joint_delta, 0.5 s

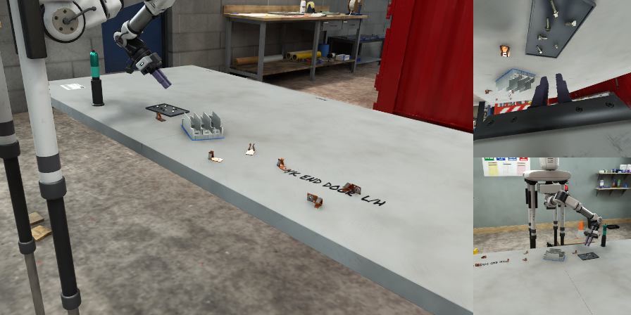R joints 5 109 -120 107 -100 94 -28, 691 188 867, 41 -54 -73, 79 61 -1, 17. Torso joints 641. Base. Camera -193 -1081 1210, 65 65 -38, 72 -69 4

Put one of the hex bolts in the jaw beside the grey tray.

R484432440466394436472500 B500500500
